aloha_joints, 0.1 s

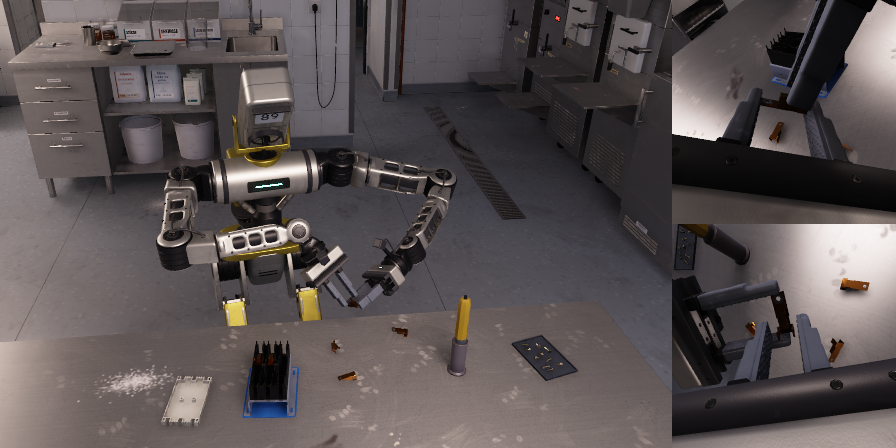R joints 85 13 -86 102 -121 63 75, 457 122 940, 42 50 -76, 41 -85 -33, 26. L joints 68 70 -85 111 -36 22 -102, 470 144 928, 42 -85 -33, -85 -24 -47, 43. Torso joints 350. Base. Camera 1674 -261 1864, -84 24 -49, 28 96 0
[1.181, 1.223, -1.475, 1.946, -0.632, 0.386, -1.781, 0.39, 1.487, 0.219, -1.499, 1.773, -2.112, 1.105, 1.303, 0.24, 0.350, 0.000, 0.000, 0.000]

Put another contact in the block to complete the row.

[1.181, 1.223, -1.475, 1.946, -0.632, 0.386, -1.781, 0.30, 1.487, 0.220, -1.499, 1.773, -2.112, 1.105, 1.303, 0.17, 0.350, 0.000, 0.000, 0.000]
